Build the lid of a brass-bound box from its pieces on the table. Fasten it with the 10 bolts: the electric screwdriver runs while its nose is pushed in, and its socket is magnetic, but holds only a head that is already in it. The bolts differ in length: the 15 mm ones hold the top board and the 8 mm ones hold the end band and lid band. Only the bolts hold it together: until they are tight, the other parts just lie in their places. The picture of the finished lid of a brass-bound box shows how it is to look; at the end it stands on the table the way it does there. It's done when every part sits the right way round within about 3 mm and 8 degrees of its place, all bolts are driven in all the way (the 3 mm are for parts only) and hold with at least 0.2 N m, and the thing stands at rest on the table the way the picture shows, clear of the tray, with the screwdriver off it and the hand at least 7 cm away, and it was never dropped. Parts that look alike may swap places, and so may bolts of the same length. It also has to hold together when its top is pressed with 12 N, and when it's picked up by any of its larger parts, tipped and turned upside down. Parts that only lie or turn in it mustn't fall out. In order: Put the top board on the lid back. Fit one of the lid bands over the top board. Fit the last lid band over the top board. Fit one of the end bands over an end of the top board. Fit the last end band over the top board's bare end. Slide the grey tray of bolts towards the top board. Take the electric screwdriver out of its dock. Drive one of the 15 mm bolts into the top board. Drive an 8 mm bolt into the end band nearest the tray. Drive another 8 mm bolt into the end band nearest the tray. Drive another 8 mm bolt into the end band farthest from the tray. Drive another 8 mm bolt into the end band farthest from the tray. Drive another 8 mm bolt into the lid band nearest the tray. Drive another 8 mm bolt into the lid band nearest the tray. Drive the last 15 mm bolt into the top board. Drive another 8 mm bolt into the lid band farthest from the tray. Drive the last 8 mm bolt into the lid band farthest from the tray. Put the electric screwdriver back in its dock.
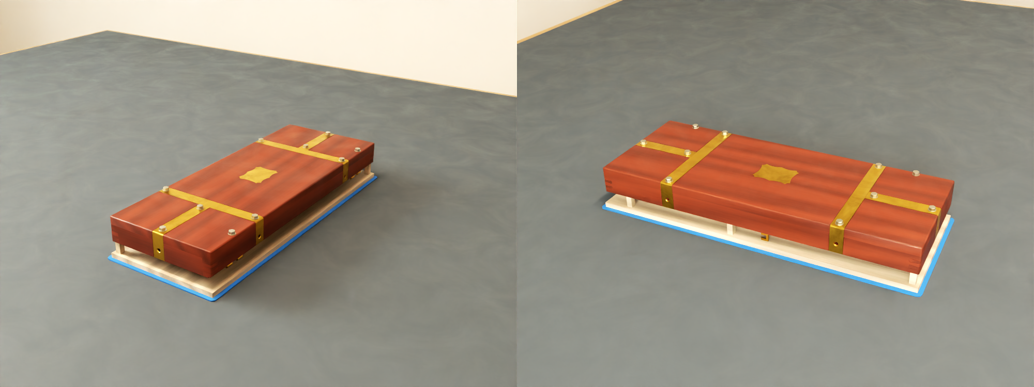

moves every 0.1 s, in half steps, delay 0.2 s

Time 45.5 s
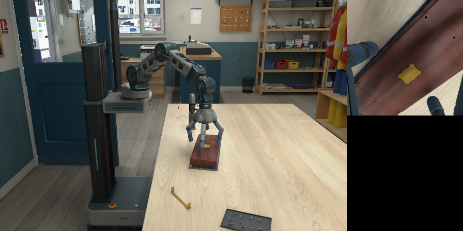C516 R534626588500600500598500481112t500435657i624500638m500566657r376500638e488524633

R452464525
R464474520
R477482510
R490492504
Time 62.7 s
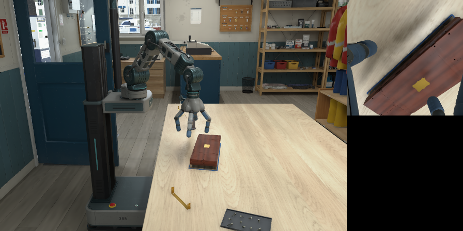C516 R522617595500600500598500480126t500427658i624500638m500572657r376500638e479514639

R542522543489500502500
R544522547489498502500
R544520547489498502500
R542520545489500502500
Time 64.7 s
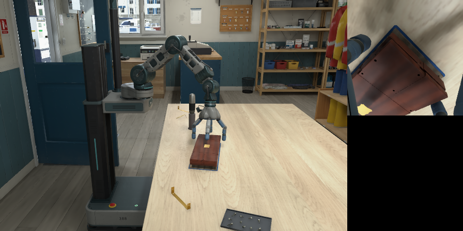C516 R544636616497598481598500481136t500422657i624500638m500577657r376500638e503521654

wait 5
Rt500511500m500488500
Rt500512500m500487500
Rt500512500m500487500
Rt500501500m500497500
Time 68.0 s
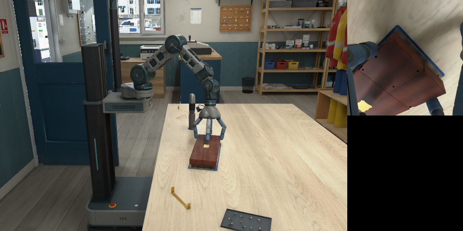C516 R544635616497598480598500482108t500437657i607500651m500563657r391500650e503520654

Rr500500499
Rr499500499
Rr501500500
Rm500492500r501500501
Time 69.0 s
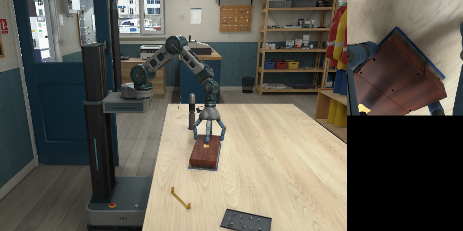C516 R544637617497598481598500481114t500434657i607500651m500567657r392500651e503521654

R500500500i513500491r489500492
Ri510500492r490500492
Ri507500494r493500494
hold
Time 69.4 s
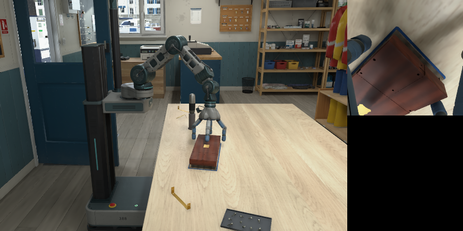C516 R544637617497598481598500481135t500423657i620500642m500577657r380500642e503521654

Rr498500498
Ri501500499
Rr499500499
hold
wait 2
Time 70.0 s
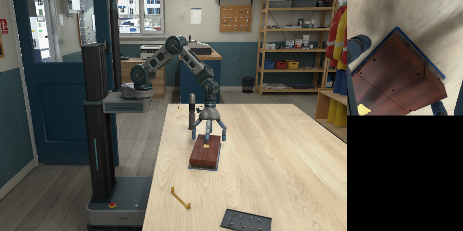C516 R544637617497598481598500481136t500423657i624500638m500577657r376500638e503521654

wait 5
R500492500
R500476500
R497464500t500503501m500495501
R493458498t500509501i496500503m500485502r504500503e472480502
R481458491507500499500t500516501i493500506m500475501r506500505
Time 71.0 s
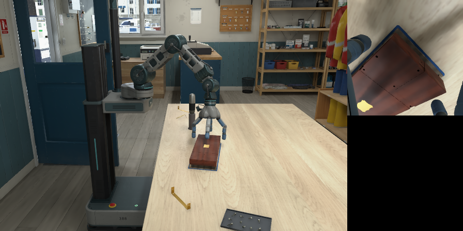C516 R544632617497598481598500481134t500423658i624500638m500577657r376500638e501518654

R458458482514500498500t500518500m500472499r507500505
R442460472519500496500t500493499i503500497m500511499r497500498
R437458471521500497500m500520499
R442462472521500497500r495500496
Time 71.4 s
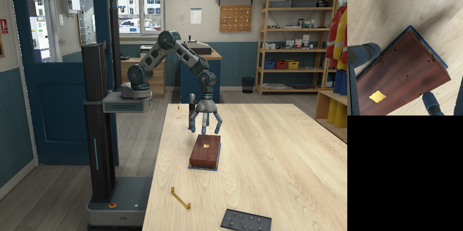C516 R536624613498599488598499482098t500438659i619500642m500554659r381500642e490513650

R455470479517500498500
R471482486511500498500
hold
hold
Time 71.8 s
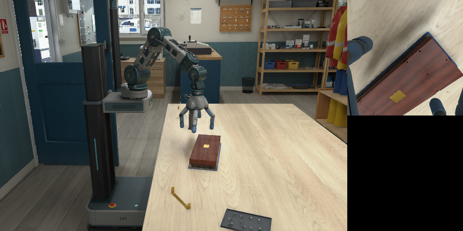C516 R527617609501600500598499482130t500426658i624500638m500574658r376500638e480510645

hold
hold
hold
hold
hold
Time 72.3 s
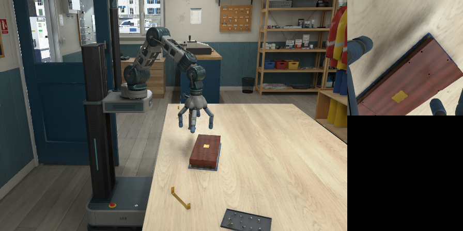C516 R526617609501600501598499481130t500425658i624500638m500574658r376500638e480510645

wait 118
R500496500
R499480501
R499462501
R500440500
R503426500
R503416500
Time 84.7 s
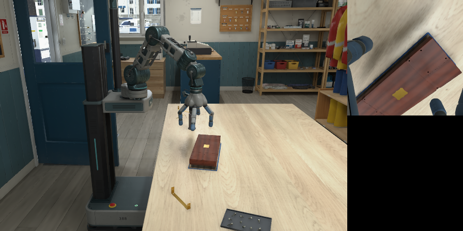C516 R526611609501600501598499481130t500425658i624500638m500574658r376500638e477507647

R501412501
R500414500
R500424500
R500442500
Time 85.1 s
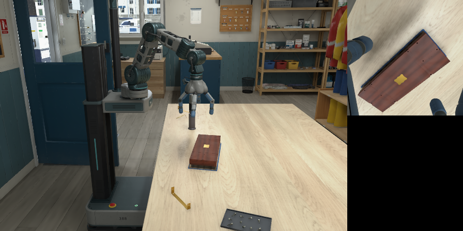C516 R526593609501600501598499481130t500425658i624500638m500574658r376500638e472503652

R500462500
R501482499
hold
hold
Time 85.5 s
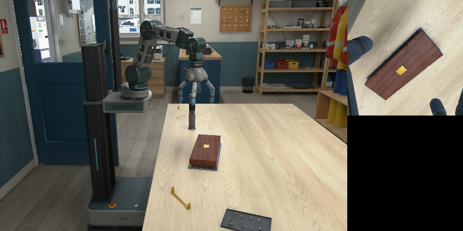C516 R526582609501600501598499481130t500425658i624500638m500574658r376500638e471502653

hold
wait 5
R503500503 B500500504
R508500509500498500500 B500500511
R515500519500496500500 B500500520
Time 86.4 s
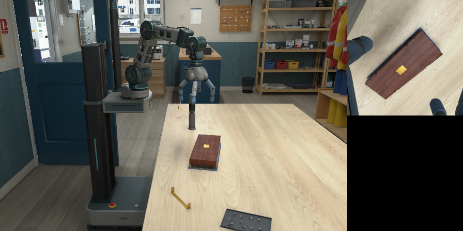C516 R527582609501600501598499482130t500425658i624500638m500574658r376500638e472502653

R520498525500494500500 B500500526
R522498526500494500500 B500500532
R520500525500494500500 B500500538
R518500525500494500500 B500500545
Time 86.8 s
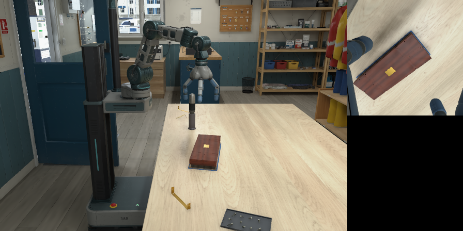C516 R536582620501600501600499491130t500425658i624500638m500574658r376500638e477502659

R518500525500494500500 B500500550
R515500525500494500500 B500500555
R512500524500494500500 B500500560
R510500523 B500500565
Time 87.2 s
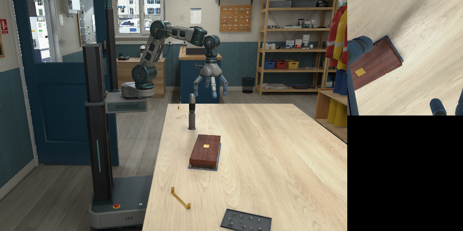C516 R551582643500600501600499510130t500425658i624500638m500574658r376500638e486502671

R509498522500496500500 B500500569
R508500520500496500500 B500500572
R504500519500496500500 B500500575
R502500517500496500500 B500500578
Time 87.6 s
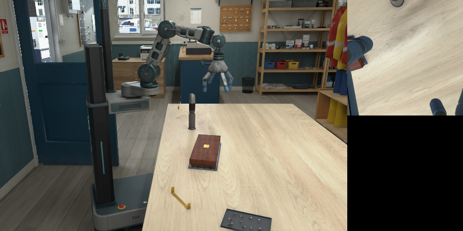C516 R563582677500600501594500533130t500425658i624500638m500574658r376500638e494502688

R501498516 B500500581
R501500513500498500500 B500500583
R500500511500498500500 B500500583
B500500583
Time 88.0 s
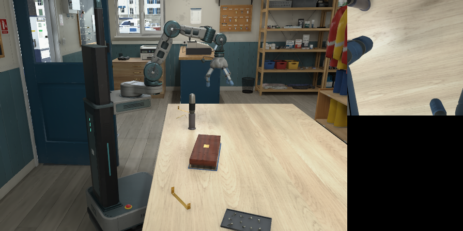C516 R567582716500600501583500556130t500425658i624500638m500574658r376500638e497502708

B500500583
B500500583
B500500581
R500500497 B500500579
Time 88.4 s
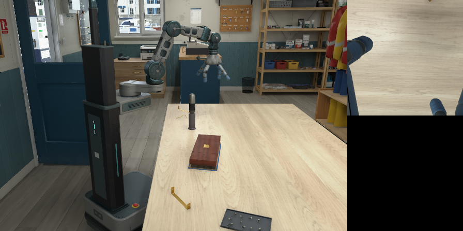C516 R560582754499600501565500576130t500425658i624500638m500574658r376500638e495502729

R502500493 B500500576
R506500489500502500500 B500500573
R508500488 B500500569
R509500486500504500500 B500500565
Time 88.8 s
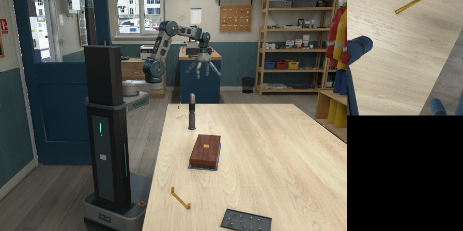C516 R546582786499600501545500589130t500425658i624500638m500574658r376500638e489502746

R509500483 B500500560
R513498482500504500500 B500500555
R515498481500504500500 B500500550
R516500482500506500500e506504486 B500500544
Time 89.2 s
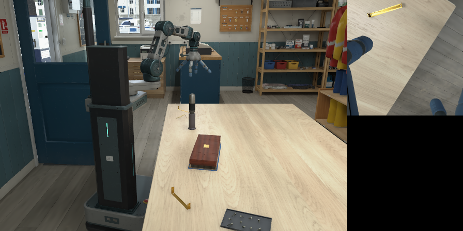C516 R531582807499600500529500596130t500425658i624500638m500574658r376500638e482502757

R516500482500506500500 B500500538
R519500479500506500500 B500500532
R521500478500506500500 B500500525
R522500477500506500500 B500500518
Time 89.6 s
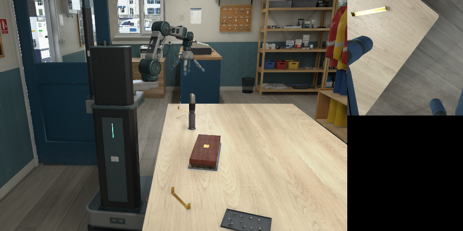C516 R521582817499600500520500598130t500425658i624500638m500574658r376500638e477502762

R524500475500506500500 B500500511
R522500477500506500500 B500500505
R522500480500506500500 B498500501
R519500482 B494500500
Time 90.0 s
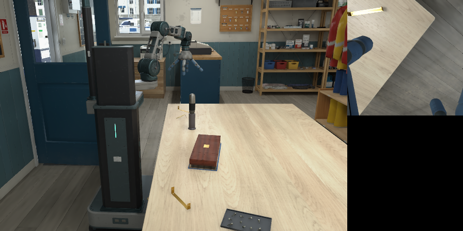C516 R521582817499600500520500598130t500425658i624500638m500574658r376500638e477502762

R512500486500502500500 B490500499
R504500493500502500500 B485500499
B481500499
B477500500
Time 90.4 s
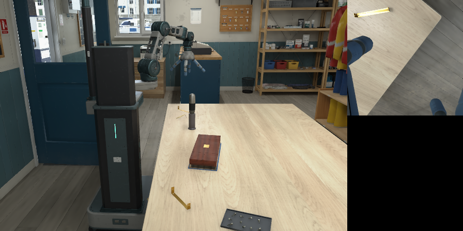C516 R524582811499600500522500597130t500425658i624500638m500574658r376500638e478502757

B472500500
B468500500
B464500500
B460500500
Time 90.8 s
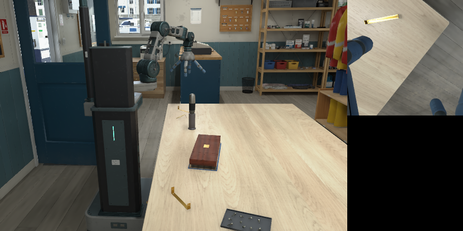C516 R523582800499600500523500597130t500425658i624500638m500574658r376500638e477503745

B456500500
B453500500
B450500500
B447500499
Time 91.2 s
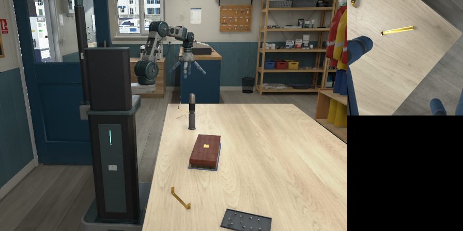C516 R522582781499600500523500597130t500425658i624500638m500574658r376500638e476503726

B443500499
B440500500
B438500500
B436500500
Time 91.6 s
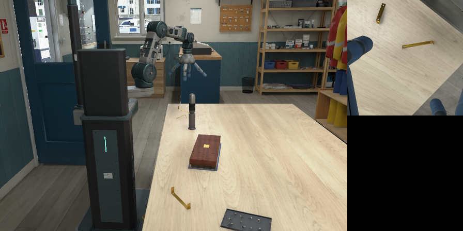C516 R521582757499600500523500597130t500425658i624500638m500574658r376500638e474503700

B434500500
B432500500
B430500499
B429500499
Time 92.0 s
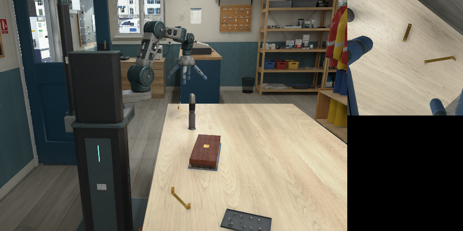C516 R519582728499600500523500597130t500425658i624500638m500574658r376500638e472503671

B428500500
B427500500
B426500500
B426500500
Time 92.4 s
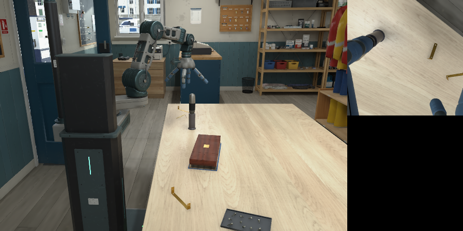C516 R517582696499600500523500597130t500425658i624500638m500574658r376500638e470503639

B427500500
B427500499
B427500499
B428500500
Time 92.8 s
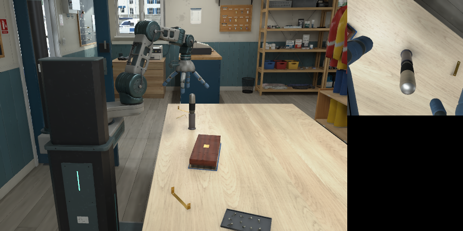C516 R514582663499600500523500597130t500425658i624500638m500574658r376500638e468503606

B429500500
R500500500 B430500500
B432500500
B434500500
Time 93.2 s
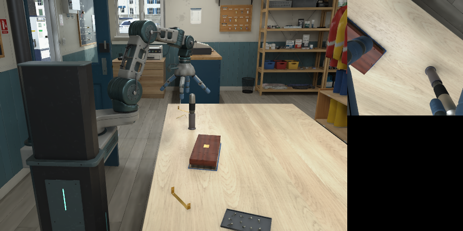C516 R512582631499600500523500597130t500425658i624500638m500574658r376500638e466502574

B436500499
B438500499
B440500500
B443500500
